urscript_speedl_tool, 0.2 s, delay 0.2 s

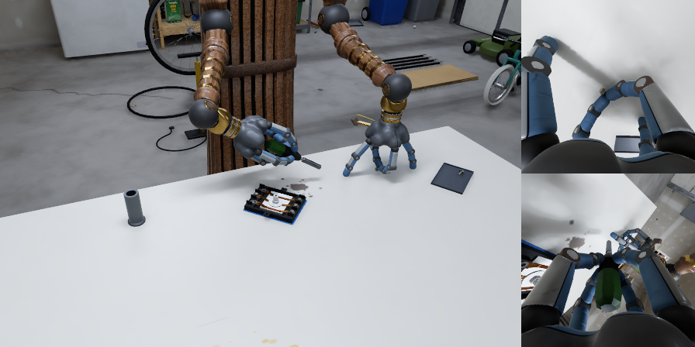R 88 634 1061, 84 52 14, 53 -83 -14, 26, tips 0 -23 178, 24 -1 178, 0 23 178, -22 0 179. L 399 733 1128, 0 100 0, -20 0 98, 0, tips 0 9 163, 116 1 176, 0 -10 163, -116 1 177. Base. Camera 745, 0 56 83, 100 -1 0

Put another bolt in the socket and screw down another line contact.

speedl(in_tool([-0.002, 0.000, 0.000, 0.00, 0.00, 0.00]), a=5) # right
rq_move(241) # right
set_thumb([0.000, 0.000, 0.000]) # right
set_index([0.000, 0.000, 0.000]) # right
set_middle([0.000, 0.000, 0.000]) # right
set_ring([0.000, 0.000, 0.000]) # right
speedl(in_tool([0.000, 0.000, 0.000, 0.00, 0.00, 0.00]), a=5) # left
rq_move(250) # left
set_thumb([0.000, 0.005, 0.000]) # left
set_index([0.000, 0.000, 0.000]) # left
set_middle([0.000, -0.005, 0.000]) # left
set_ring([0.000, 0.000, 0.000]) # left
set_base([0.000, 0.000, 0.00])
